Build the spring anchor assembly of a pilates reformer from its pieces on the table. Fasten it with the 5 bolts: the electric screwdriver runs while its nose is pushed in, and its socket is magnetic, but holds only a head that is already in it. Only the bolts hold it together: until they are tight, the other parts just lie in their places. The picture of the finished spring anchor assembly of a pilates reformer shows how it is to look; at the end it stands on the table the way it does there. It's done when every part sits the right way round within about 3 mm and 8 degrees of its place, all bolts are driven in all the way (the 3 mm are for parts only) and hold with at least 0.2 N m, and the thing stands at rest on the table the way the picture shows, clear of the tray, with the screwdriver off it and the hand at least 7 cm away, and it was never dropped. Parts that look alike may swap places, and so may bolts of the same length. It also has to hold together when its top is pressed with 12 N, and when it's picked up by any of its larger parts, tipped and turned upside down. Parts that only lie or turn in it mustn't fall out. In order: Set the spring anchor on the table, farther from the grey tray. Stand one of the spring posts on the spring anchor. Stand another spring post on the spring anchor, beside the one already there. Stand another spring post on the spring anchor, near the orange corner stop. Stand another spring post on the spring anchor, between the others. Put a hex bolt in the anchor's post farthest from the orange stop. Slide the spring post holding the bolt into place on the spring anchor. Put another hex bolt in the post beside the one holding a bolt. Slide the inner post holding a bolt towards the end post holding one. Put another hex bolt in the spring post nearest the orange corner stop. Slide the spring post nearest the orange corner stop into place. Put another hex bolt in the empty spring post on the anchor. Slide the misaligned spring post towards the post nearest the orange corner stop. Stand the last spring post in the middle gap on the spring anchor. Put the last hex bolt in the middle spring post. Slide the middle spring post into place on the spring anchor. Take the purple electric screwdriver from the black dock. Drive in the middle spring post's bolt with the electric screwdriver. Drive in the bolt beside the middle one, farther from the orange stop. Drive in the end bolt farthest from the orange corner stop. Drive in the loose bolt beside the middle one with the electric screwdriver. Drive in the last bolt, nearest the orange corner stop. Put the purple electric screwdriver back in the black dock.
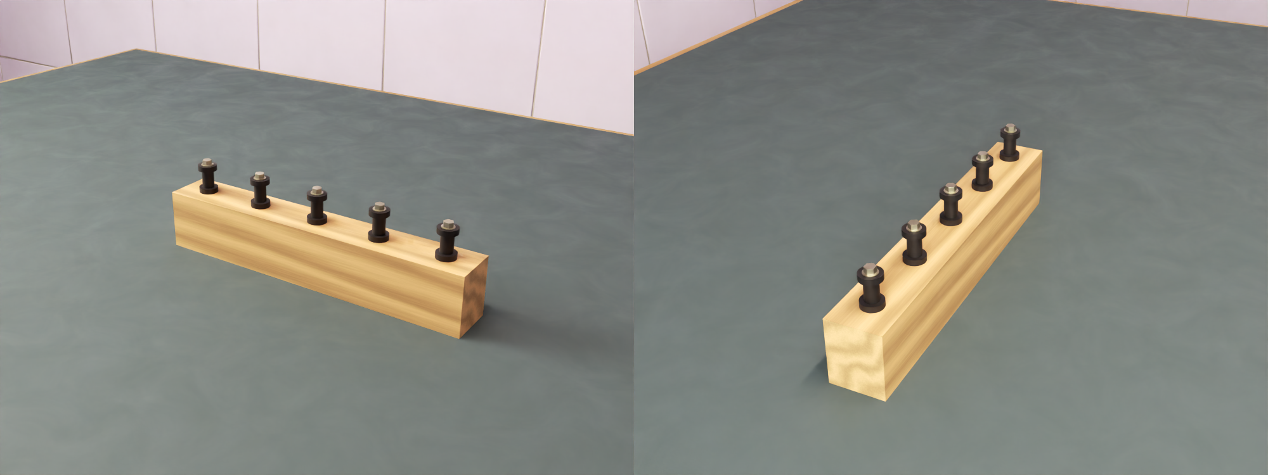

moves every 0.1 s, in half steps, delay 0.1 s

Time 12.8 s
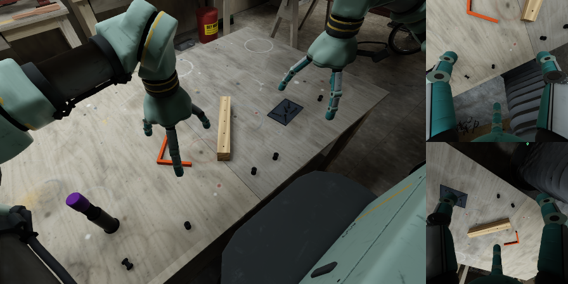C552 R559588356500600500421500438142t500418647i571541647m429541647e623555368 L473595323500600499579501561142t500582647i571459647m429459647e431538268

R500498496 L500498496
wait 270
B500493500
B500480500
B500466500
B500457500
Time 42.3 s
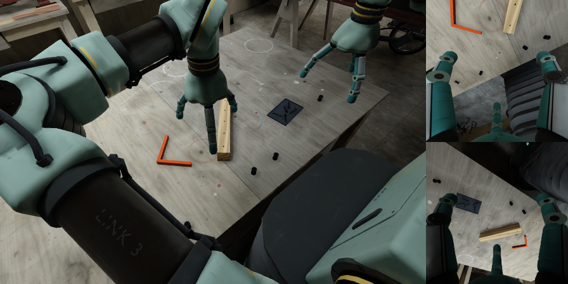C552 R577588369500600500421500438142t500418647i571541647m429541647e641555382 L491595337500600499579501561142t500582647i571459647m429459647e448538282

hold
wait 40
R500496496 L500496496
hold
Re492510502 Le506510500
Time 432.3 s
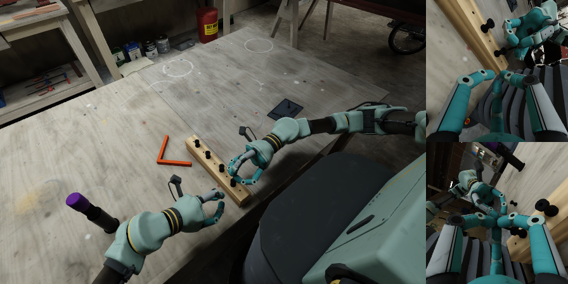C552 R506637323423512438510599507005t500489632i509504632m491505632e622625365 L496644308566553553541415533011t500514647i512494647m488494646e437596211

hold
R502498498m502497499
hold
hold
Ri499498498
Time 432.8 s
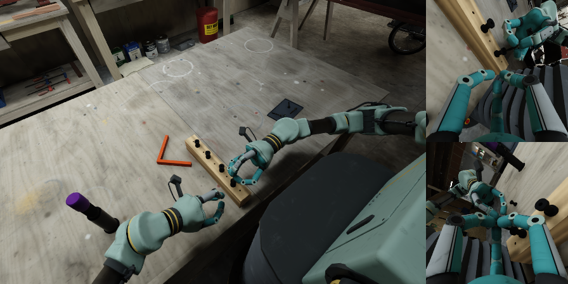C552 R506637323423512438510599507005t500488632i509504632m491504632e622625365 L496644308566553553541415533011t500514647i512494647m488494646e437596211

Rm501498498
hold
hold
Rt500505497i497497498m503497498
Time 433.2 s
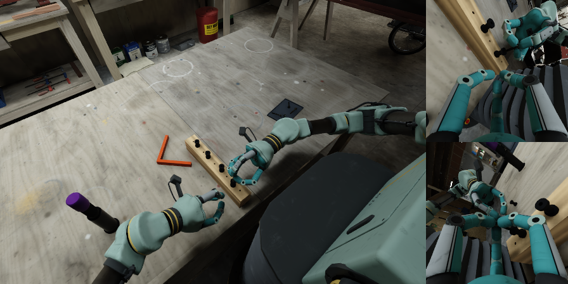C552 R506637323423512438510599507006t500488632i509505632m491505632e622625365 L496644308566553553541415533011t500514647i512494647m488494646e437596211

hold
Ri496496497m504496497
hold
Rt500504498i497497498m503497498
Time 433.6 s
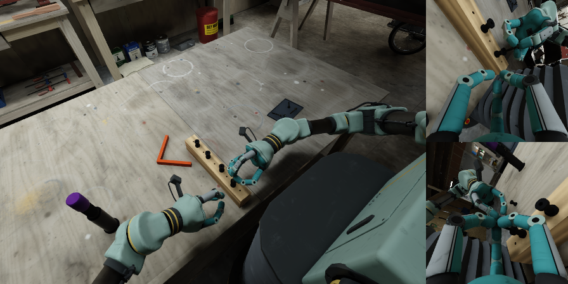C552 R506637323423512438510599507005t500489632i509505632m491505632e622625365 L496644308566553553541415533011t500514647i512494647m488494646e437596211

Ri498497498
Rm502497498
Rt500503498
Ri499497499m502498498
hold
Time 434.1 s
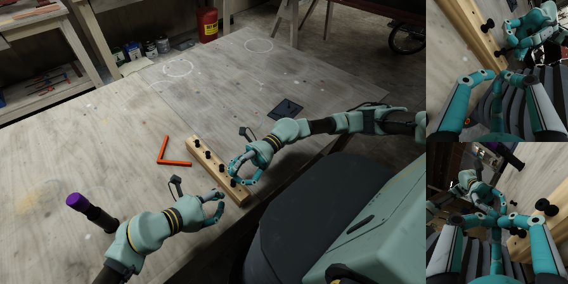C552 R506637323423512438510599507005t500488632i509504632m491504632e622625365 L496644308566553553541415533011t500514647i512494647m488494646e437596211

R502498500i499498499m501498499
hold
R502502500
R502506500
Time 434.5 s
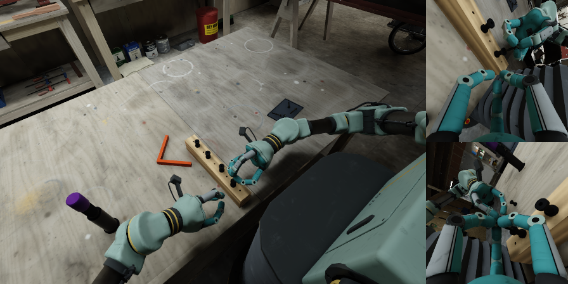C552 R506637323423512438510599507006t500488632i509504632m491505632e622625365 L496644308566553553541415533011t500514647i512494647m488494646e437596211

R502512500
R502514500
R502516500
R502516500
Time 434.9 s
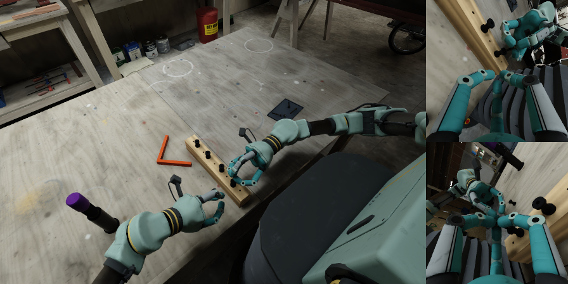C552 R506639323423512438510599507006t500488632i509505632m491505632e622626364 L496644308566553553541415533011t500514647i512494647m488494646e437596211

R502512500
R504508500
R504504500
hold
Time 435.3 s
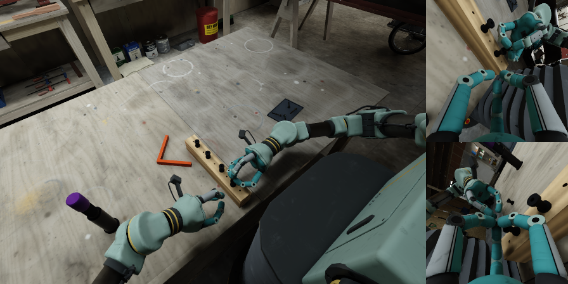C552 R506641323423512438510599507006t500488632i509505632m491505632e622628363 L496644308566553553541415533011t500514647i512494647m488494646e437596211

R502500500
hold
hold
hold
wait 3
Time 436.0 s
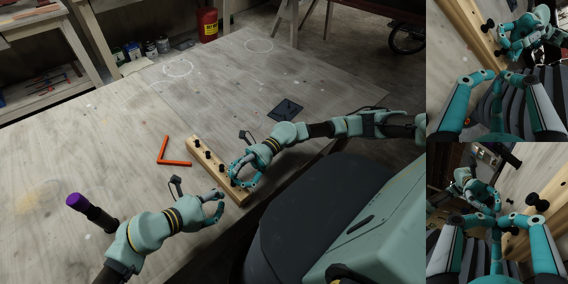C552 R506642323423512438510599507006t500488632i509505632m491505632e622628362 L496644308566553553541415533011t500514647i512494647m488494646e437596211

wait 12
Rt500501499i499499499m501499499
Rt500499500i501500500m499500500
Rt500498500i502501500m498501500
Rt500497500i503501500m497502500
Rt500496500i504502500m496502500
Rt500492500i508505500m492505500
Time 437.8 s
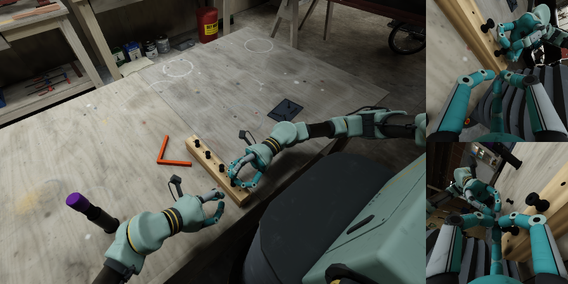C552 R506642323423512438510599507011t500486632i511506632m488506632e622628362 L496644308566553553541415533011t500514647i512494647m488494646e437596211

Rt500491500i509506500m491505500
hold
hold
hold
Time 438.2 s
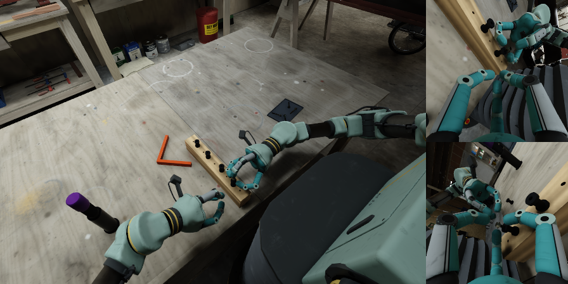C552 R506642323423512438510599507029t500477632i519511632m481510632e622628362 L496644308566553553541415533011t500514647i512494647m488494646e437596211

Rm500501500
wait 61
R502498498502500500500
R502498498506500494500
R502496498514500486500
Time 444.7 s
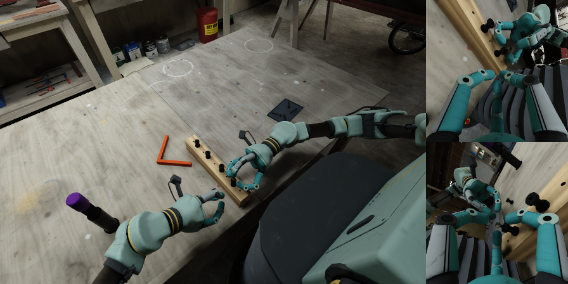C552 R506642323423512438510599508032t500476632i521512632m479512632e622628362 L496644308566553553541415533011t500514647i512494647m488494646e437596211

R502494500523500471500
R504490500531500461500
R504488500534500455500
R504486500534502451500
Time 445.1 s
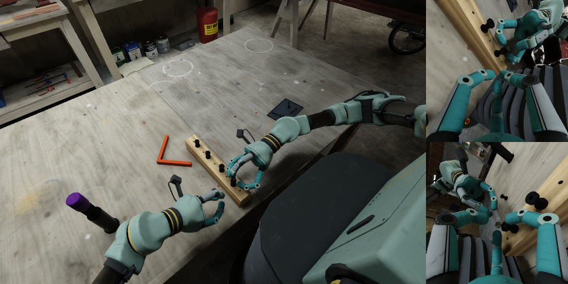C552 R507642323426530440524595519032t500476632i521512632m480512632e619618371 L496644308566553553541415533011t500514647i512494647m488494646e437596211

R502488500534504447500
R500488500534510439500
R498486502534516433500
R496486502532526429500
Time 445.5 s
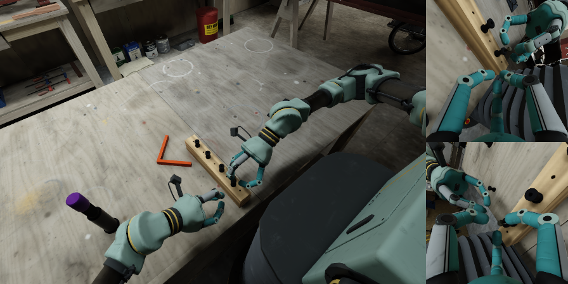C552 R507641322441563450553577535032t500476632i521512632m480512632e605598383 L496644308566553553541415533011t500514647i512494647m488494646e437596211

R496486502526536427500
R498490502518550427500e370420500
R500492500512562430500 Le496496506
R502492500508572434500
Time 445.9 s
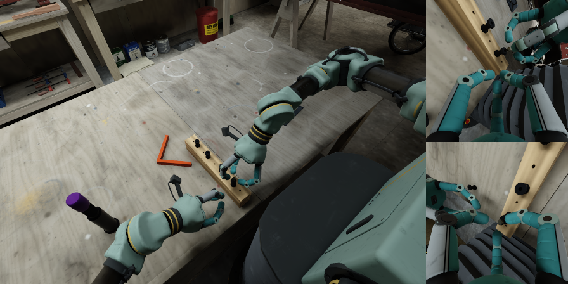C552 R507641323458585467581551529032t500476632i521512632m480512632e590589384 L495644308566553553541415533011t500514647i512494647m488494646e437596211

R502492498508578438500
R502494500510582442500
R502496498514586445500t500501500
R500502498516586451500t500503499i497498499m503498499
